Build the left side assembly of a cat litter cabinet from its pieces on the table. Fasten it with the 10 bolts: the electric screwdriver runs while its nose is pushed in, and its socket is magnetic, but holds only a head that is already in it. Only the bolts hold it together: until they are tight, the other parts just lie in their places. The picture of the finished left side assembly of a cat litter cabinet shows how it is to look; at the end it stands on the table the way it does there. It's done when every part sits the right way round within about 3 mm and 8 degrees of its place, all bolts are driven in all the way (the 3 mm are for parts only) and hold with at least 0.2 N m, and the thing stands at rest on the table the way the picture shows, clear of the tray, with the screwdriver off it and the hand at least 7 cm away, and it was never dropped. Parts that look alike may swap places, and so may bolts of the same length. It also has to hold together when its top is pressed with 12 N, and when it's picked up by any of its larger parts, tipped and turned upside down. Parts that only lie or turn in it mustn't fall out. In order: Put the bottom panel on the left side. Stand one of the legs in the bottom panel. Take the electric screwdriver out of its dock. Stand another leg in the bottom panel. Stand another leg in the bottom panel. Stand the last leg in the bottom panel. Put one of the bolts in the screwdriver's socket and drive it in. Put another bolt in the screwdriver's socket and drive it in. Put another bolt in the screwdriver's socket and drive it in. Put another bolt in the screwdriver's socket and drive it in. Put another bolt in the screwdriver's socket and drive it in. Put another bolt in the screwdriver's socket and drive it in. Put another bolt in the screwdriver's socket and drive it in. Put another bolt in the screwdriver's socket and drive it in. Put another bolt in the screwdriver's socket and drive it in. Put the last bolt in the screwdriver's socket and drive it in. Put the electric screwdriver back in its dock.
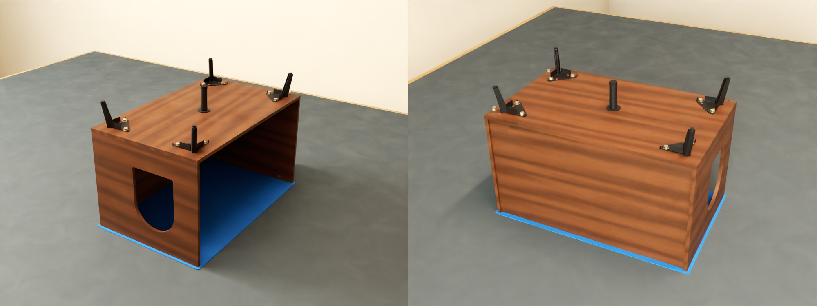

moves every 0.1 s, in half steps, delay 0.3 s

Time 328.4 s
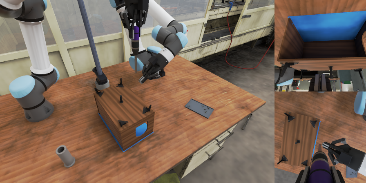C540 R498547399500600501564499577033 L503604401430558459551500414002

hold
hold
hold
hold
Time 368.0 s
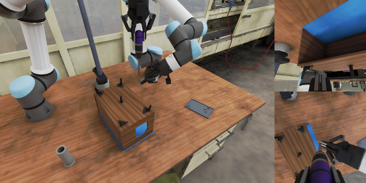C540 R500549400500600500596499527033 L503605399420560499501500400002

R500514500500464500500
R500514500500466500500
R500512500500468500500
R502510501500472500500
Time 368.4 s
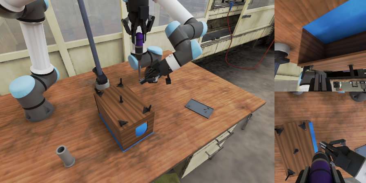C540 R500552399501600501588499548033 L503605399420560499501500400002

R500506500500478500500
R500504500500486500500
R501504498500492500500
R500504500
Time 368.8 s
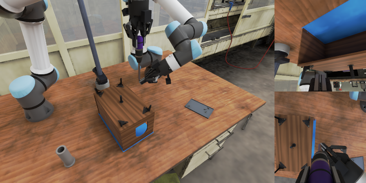C540 R500555399501600501574499567033 L503605399420560499501500400002

R500502500500494500500
R500500500501488498500
R500498500501500498500
R500498500500520500500 L500498500
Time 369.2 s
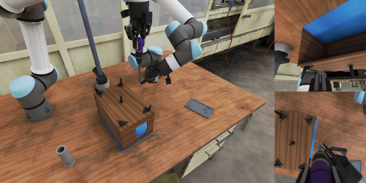C540 R500556399500600501570499571033 L503605399420560499501500400002

hold
R500500500500498500500
R500500500500490500500
hold
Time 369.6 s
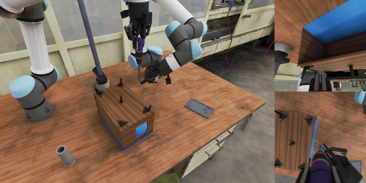C540 R500556399500600501574499568033 L503604399420560499501500400001

hold
hold
hold
hold
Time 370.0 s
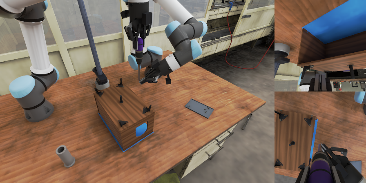C540 R500557399500600501571499571033 L503605399420560499501500400001

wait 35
L500500500500500500514
L500500500500500500506
R498498499 L502500501
R488490500 L513500501
R473482503 L531502499500500500496
R451480508 L551506500500500496500
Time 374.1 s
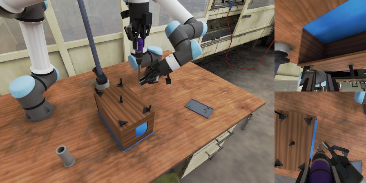C540 R500557399500600501571499571033 L503605400420560499501500400013

R432484513 L570510499503500488500
R414490520 L586516499504498477500
R404498525 L594524502504496470500
R410512526 L595528500504496465500
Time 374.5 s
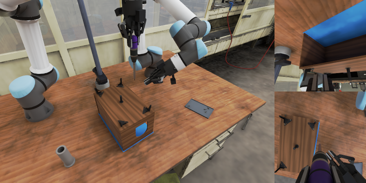C540 R490554401501600501571499571033 L514606399422563499501500400008

R426526524 L593530499506496462500
R455540513 L589530499506494462500
R484548504 L587530498504494461500
R497544501 L584530498504496461500
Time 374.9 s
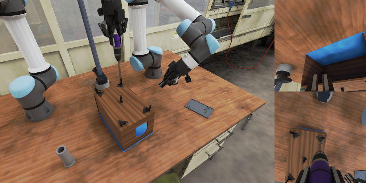C540 R471557406501600501571499571033 L534611399439579499505502400008

R500532500 L582530499504496461500
R500518500 L582530499504494461500
L580532498504494461500
L580532498504496461500
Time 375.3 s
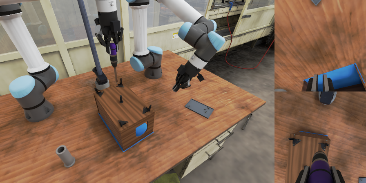C540 R469566407500600501571499571033 L553618399462593500509504400008

L579534500505496459500
L577536499504494461500
L577538499503494460500
L574540499503496460500
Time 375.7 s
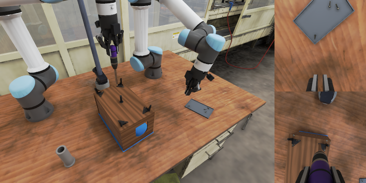C540 R469567407500600501571499571033 L570625399489599503514504401008

L574540499504496461500
L573546498504494461500
L571552497504494461500
L560556500503496467500
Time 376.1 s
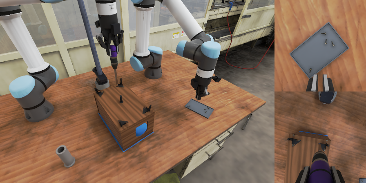C540 R469567407500600501571499571033 L587634398516599506518503402008

L548556500502498473500
L528548500501498482500
L509538501501500491500
L503520499
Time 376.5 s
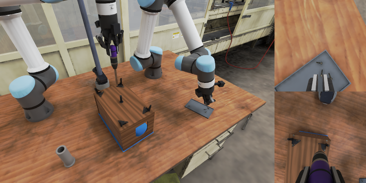C540 R469567407500600501571499571033 L600645398537592509522501402008

L501506498499500497500
hold
hold
hold
